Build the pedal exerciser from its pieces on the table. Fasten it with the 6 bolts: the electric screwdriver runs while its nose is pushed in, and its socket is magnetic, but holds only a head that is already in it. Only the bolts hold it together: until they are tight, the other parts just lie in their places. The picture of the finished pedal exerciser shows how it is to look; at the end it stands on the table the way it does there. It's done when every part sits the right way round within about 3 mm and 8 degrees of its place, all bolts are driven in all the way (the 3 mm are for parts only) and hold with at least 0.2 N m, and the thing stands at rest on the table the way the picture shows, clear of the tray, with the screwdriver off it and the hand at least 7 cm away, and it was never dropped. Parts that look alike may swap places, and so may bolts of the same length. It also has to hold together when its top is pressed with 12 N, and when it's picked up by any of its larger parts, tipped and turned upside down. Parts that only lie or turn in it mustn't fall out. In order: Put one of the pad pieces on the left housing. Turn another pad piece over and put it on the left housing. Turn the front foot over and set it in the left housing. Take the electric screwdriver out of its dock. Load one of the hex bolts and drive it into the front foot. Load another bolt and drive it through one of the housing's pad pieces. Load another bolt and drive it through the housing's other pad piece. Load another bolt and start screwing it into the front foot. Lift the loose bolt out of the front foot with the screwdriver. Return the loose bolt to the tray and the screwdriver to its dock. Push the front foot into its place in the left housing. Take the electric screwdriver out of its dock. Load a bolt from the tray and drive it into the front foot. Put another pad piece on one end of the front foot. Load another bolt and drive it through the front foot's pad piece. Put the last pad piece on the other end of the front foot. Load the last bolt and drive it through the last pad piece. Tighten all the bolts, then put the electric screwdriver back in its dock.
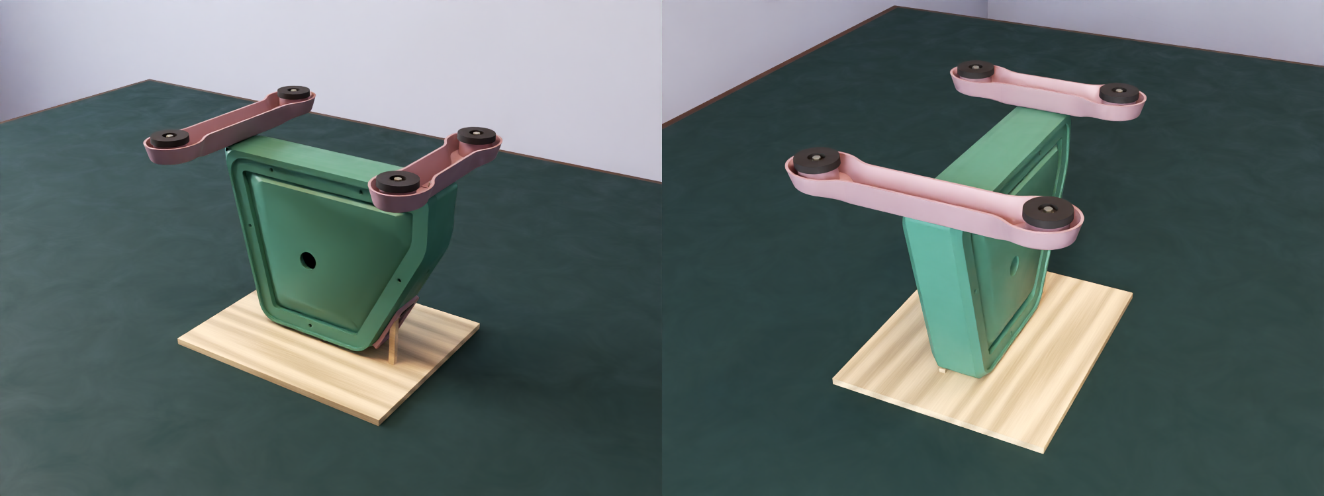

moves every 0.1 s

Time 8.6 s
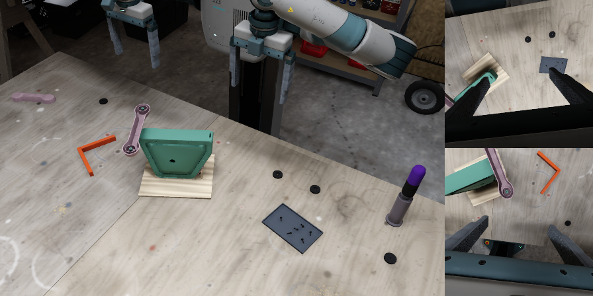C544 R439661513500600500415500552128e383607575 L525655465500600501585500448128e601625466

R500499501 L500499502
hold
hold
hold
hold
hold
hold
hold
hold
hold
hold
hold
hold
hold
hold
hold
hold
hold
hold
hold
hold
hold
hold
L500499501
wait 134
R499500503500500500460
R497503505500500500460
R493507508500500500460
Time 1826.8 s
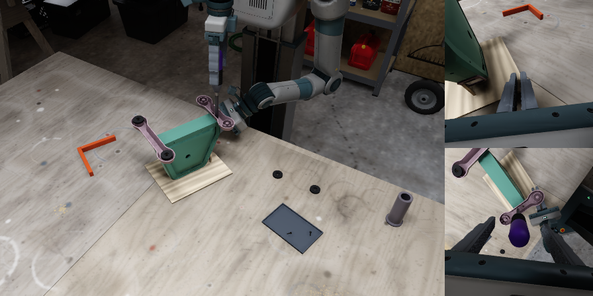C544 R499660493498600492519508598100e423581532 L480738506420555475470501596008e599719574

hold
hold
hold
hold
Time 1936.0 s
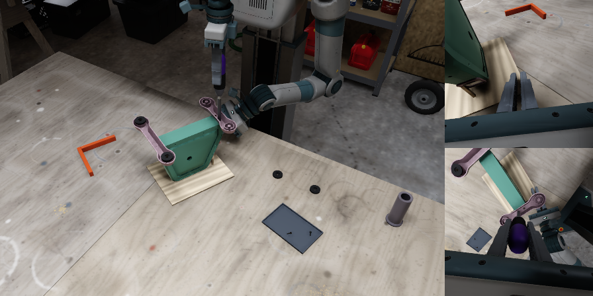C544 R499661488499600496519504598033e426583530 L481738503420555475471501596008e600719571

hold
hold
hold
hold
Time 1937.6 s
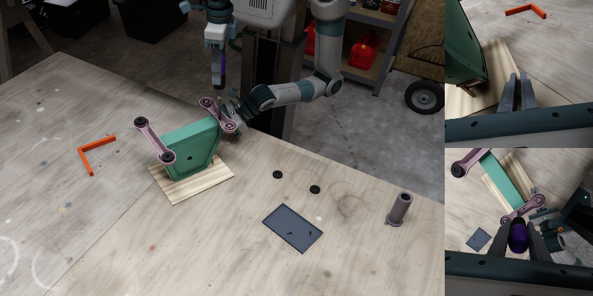C544 R499661488498600496519504598033e426583530 L481738503420555475471501596008e600719571

hold
hold
hold
hold
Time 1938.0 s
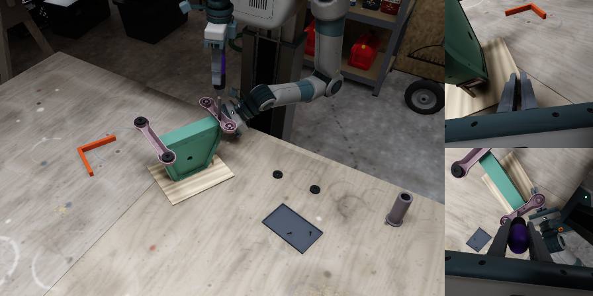C544 R499661488498600496519504598033e426583530 L481738503420555475471501596008e600719571

hold
hold
hold
hold
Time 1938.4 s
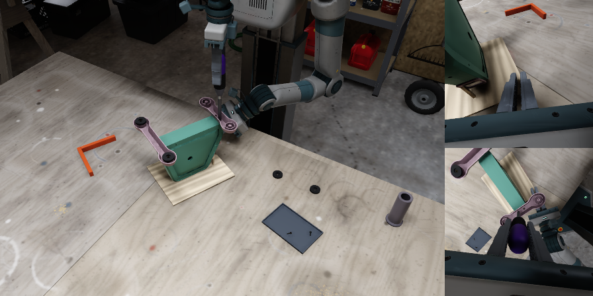C544 R499661488499600496519504598033e426583530 L481738503420555475471501596008e600719571

hold
hold
hold
hold
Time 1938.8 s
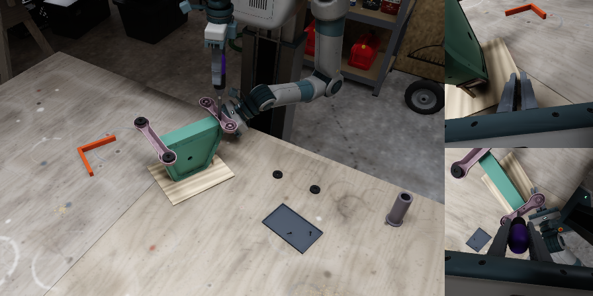C544 R499661488498600496519504598033e426583530 L481738503420555475470501596008e600719571

hold
hold
hold
hold
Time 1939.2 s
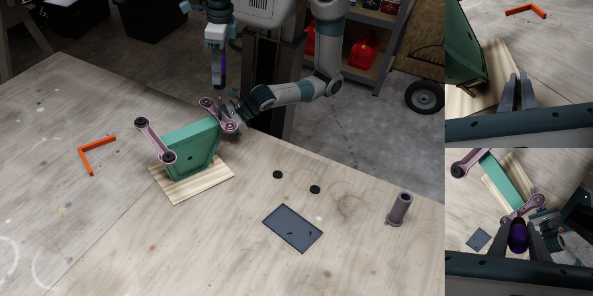C544 R499661488498600496519504598033e426583530 L481738503420555475470501596008e600719571

hold
hold
hold
hold
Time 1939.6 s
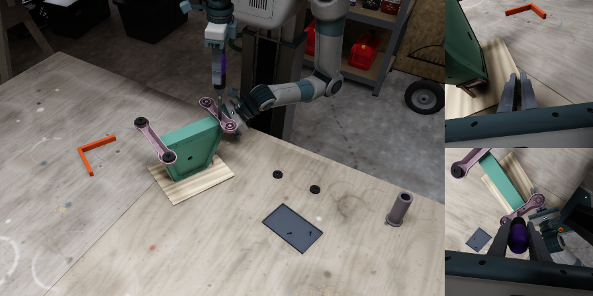C544 R499661488498600496519504598032e426583530 L481738503420555475470501596008e600719571

hold
hold
hold
hold
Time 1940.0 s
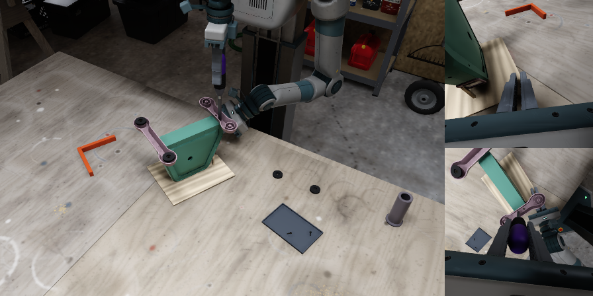C544 R499661488498600496519504598033e426583530 L481738503420555475470501596008e600719571

hold
hold
hold
hold
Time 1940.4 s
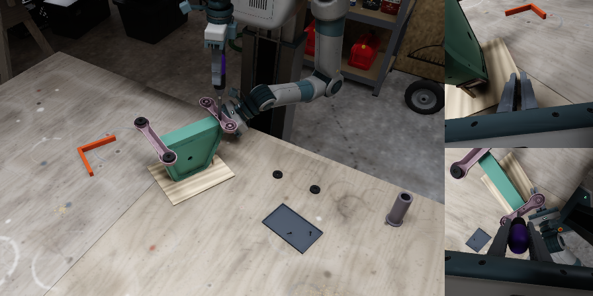C544 R499661488498600496519504598033e426583530 L481738503420555475471501596008e600719571

hold
hold
hold
hold
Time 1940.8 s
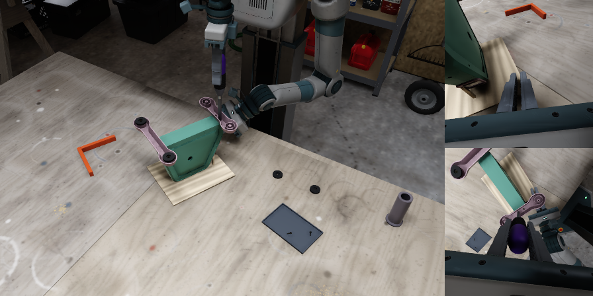C544 R499661488498600496519504598033e426583530 L481738503420555475471501596008e600719571

hold
hold
R499503501
R499502501
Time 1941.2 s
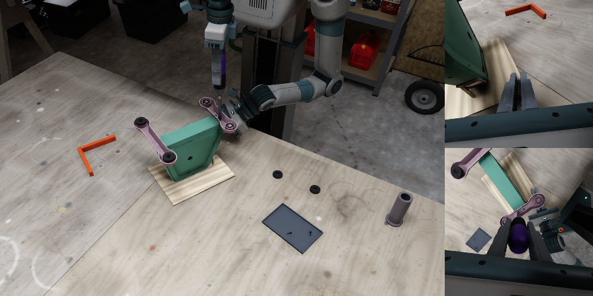C544 R499661488498600496519504598033e426583530 L481738503420555475470501596008e600719571

hold
hold
hold
hold
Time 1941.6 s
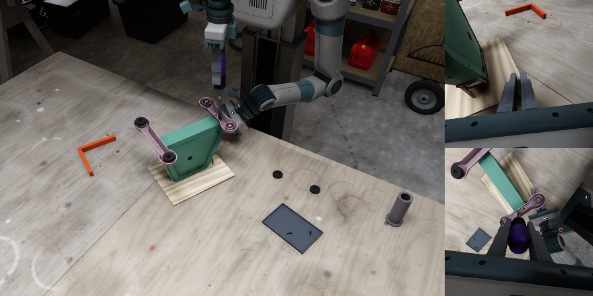C544 R499661488498600496519504598033e426583530 L481738503420555475471501596008e600719571

hold
hold
hold
hold
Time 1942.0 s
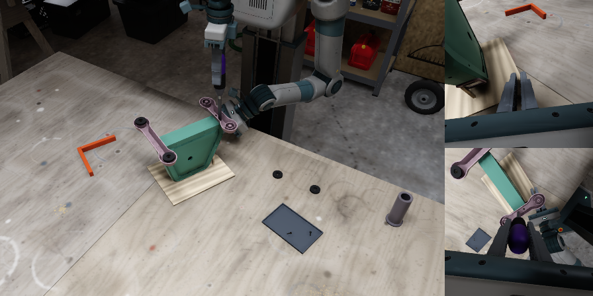C544 R499661488498600496519504598033e426583530 L481738503420555475471501596008e600719571

hold
hold
R500503501
R500502502
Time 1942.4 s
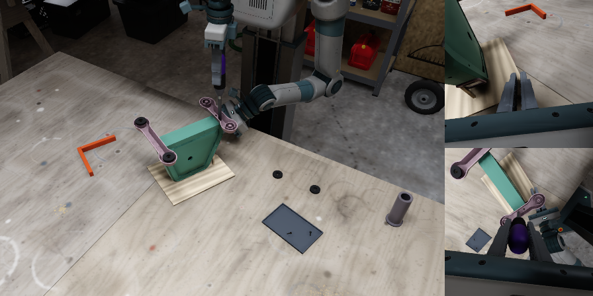C544 R499661488498600496519504598033e426583530 L481738503420555475471501596008e600719571

hold
hold
hold
hold
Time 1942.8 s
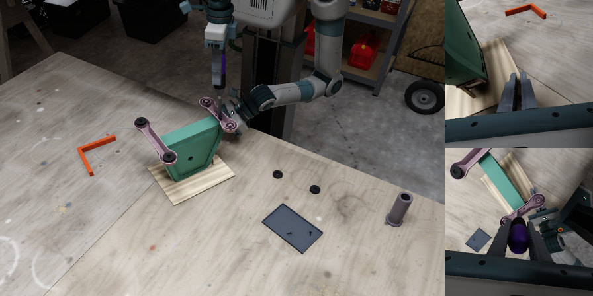C544 R499661488498600496519504598033e426583530 L481738503420555475471501596008e600719571

hold
R500501501
hold
R500501500503500500540
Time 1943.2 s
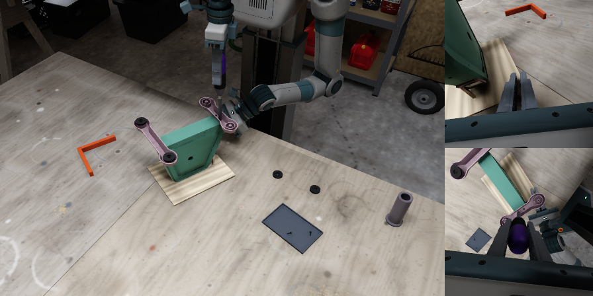C544 R499661488498600496519504598032e426583530 L481738503420555475470501596008e600719571

R500501500503500500540
R499501500503500500540
R499500499502500499540
R499500499501500499532
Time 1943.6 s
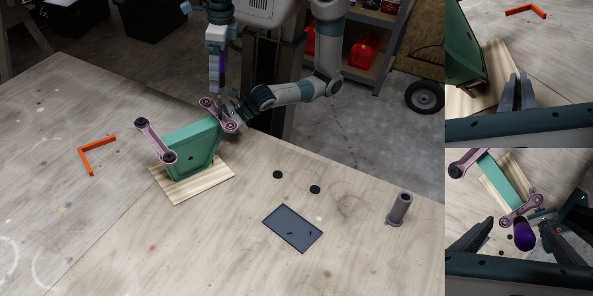C544 R499662489498600498519502598107e426583529 L481738503420555475471501596008e600719571

hold
R499500499
R501498501
R502496502
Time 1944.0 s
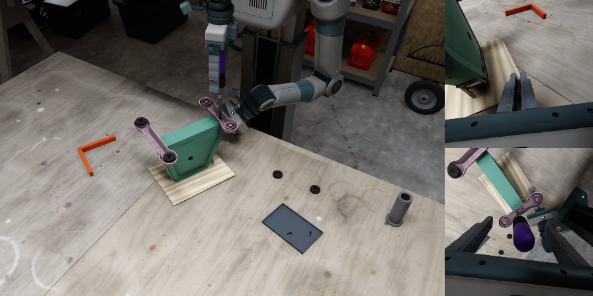C544 R499661489498600499519502598110e426583529 L481738503420555475471501596008e600719571

R502495502
R501497501
hold
hold
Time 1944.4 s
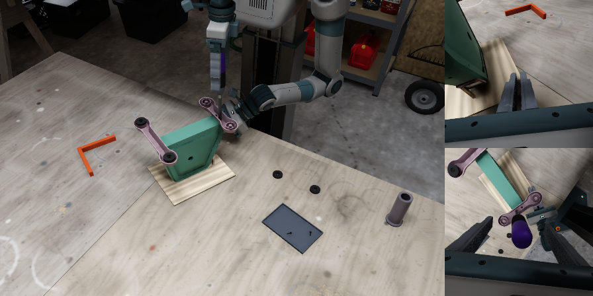C544 R500660489498600498519502598110e427582529 L481738503420555475471501596008e600719571

hold
hold
hold
hold
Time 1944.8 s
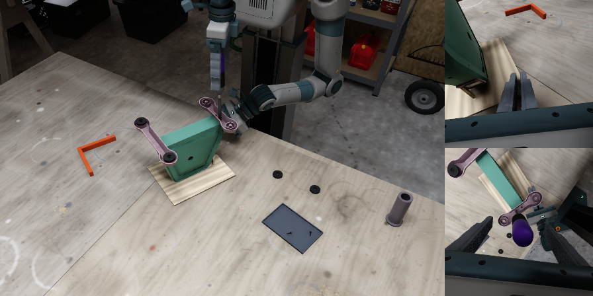C544 R500660489498600498519502598110e427582529 L481738503420555475471501596008e600719571

hold
hold
L503529503
L503526503
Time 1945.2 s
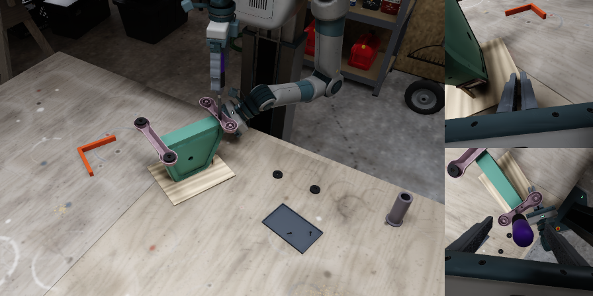C544 R500660489498600498519502598110e427582529 L481738503420555475471501596008e600719571

L503522503
L504518503
L504514503
L504511502
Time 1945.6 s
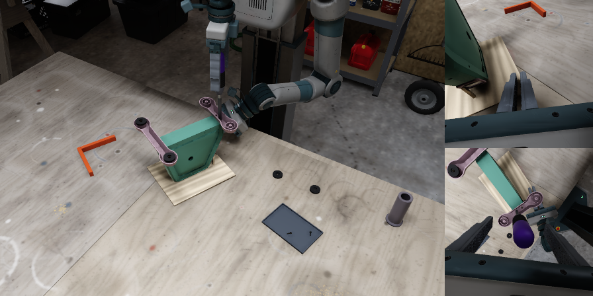C544 R500660489499600499519502598110e427582529 L481738504421557476471500596008e599720571

L503506502
L501502502
L500499501
L499497500
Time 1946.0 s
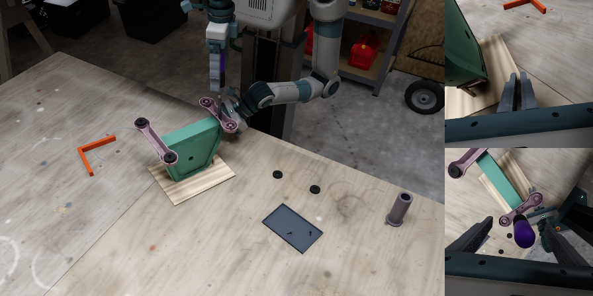C544 R500660489499600499519502598110e427582530 L482738504424561477471500596008e597720571

L498496498
L498496496
L497498494
L497499492
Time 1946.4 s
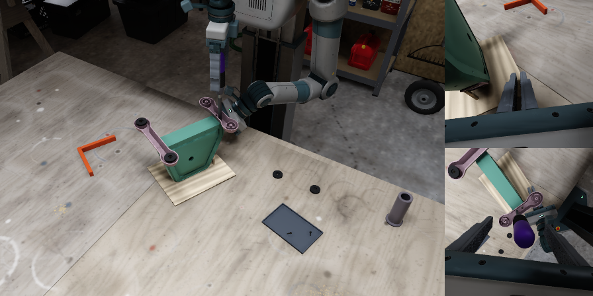C544 R500660489499600499519502598110e427582530 L481737502424561477471500596008e595720569

L497499492
L496499491
L497499491
L497500491
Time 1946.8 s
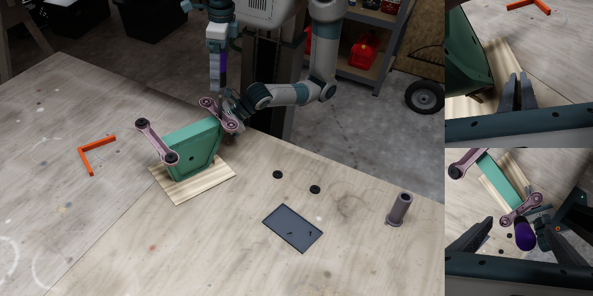C544 R500660489499600499519502598110e427582530 L480736499424561477471500596008e594721566

L497500492
L497499492
L497499493
L497498493
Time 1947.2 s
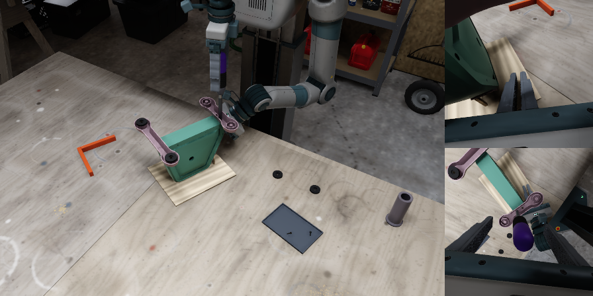C544 R500660489499600499519502598110e427582529 L479736497424561477471500596008e593721564

L497499493
L497500494
L497503495
L498506497
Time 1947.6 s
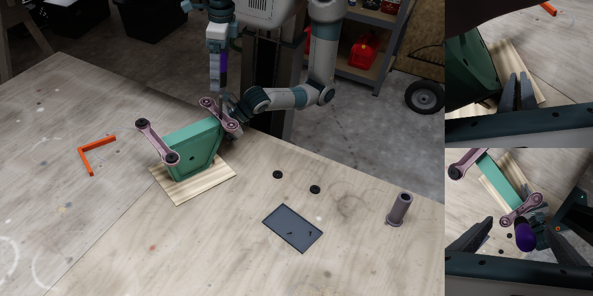C544 R500660489499600499519502598110e427582529 L478737494424561477471500596008e592722561

L499508499
L500509500
L500508501
L500509501
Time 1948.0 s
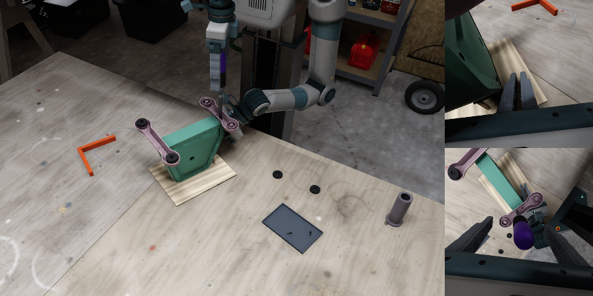C544 R500660489499600499519502598110e427582529 L478738494424560477471500596008e592721561

hold
hold
hold
hold
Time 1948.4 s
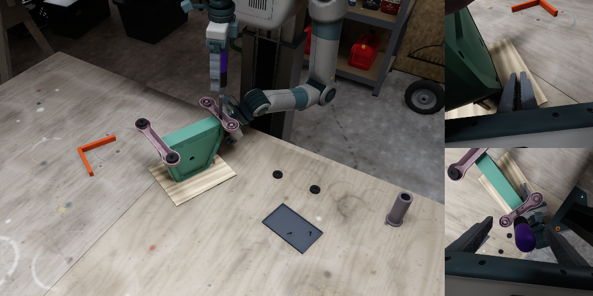C544 R500660489499600499519502598110e427582529 L477738494423560476471500596008e592721561

hold
hold
hold
hold
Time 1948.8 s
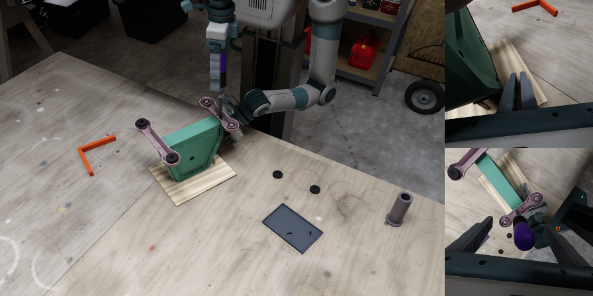C544 R500660489499600499519502598110e427582529 L477738494423559476471500596008e592721561

hold
hold
hold
hold
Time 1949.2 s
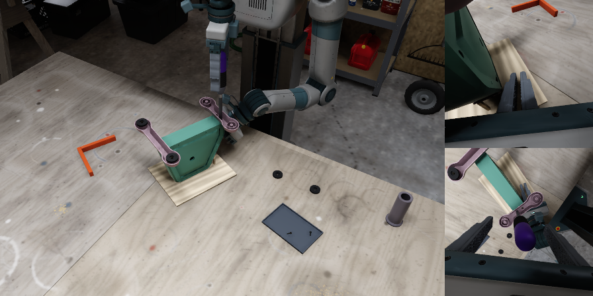C544 R500660489499600499519502598110e427582529 L477738494423559476471500596008e592721561

hold
hold
hold
hold
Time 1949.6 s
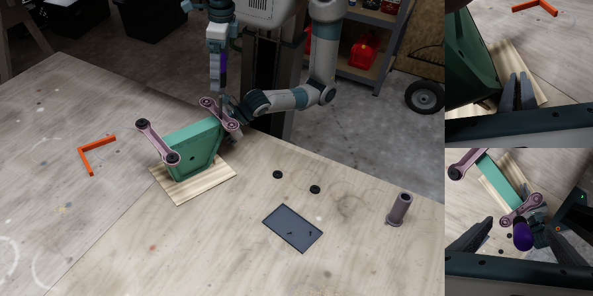C544 R500660489499600499519502598110e427582529 L477738494423559476471500596008e592721561

hold
hold
hold
L501511502
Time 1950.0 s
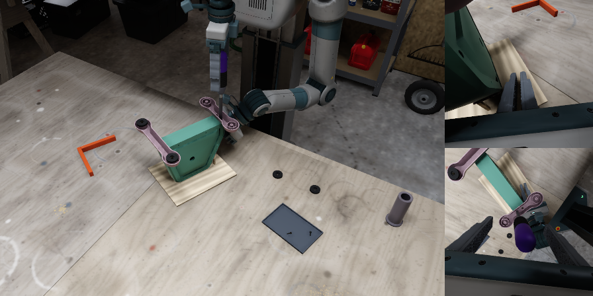C544 R500660489499600499519502598110e427582529 L477738494423559476471500596008e592721561

L502514502
L502517502
L503520502
L503522503
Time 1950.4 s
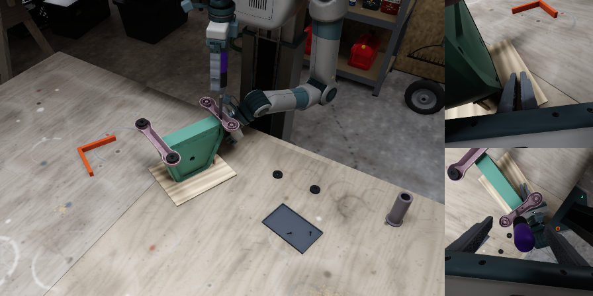C544 R500660489498600499519502598110e427582529 L477738494422558476471500596008e593721562

L503524503
hold
hold
hold
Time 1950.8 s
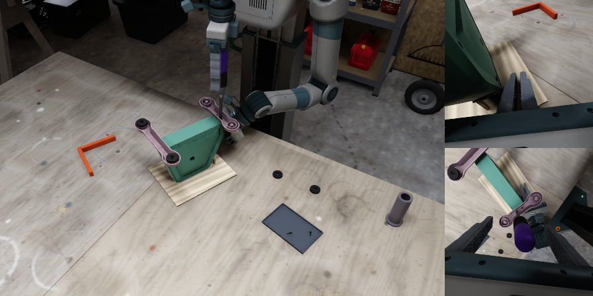C544 R500660489498600499519502598110e427582529 L477738494421556475471501596008e594721562

hold
hold
hold
hold
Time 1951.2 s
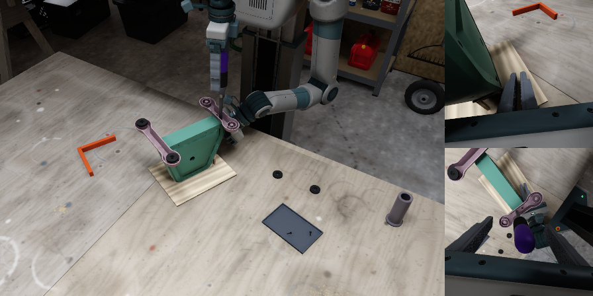C544 R500660489498600499519502598110e427582529 L477738494421556475471501596008e594721562

hold
hold
hold
hold
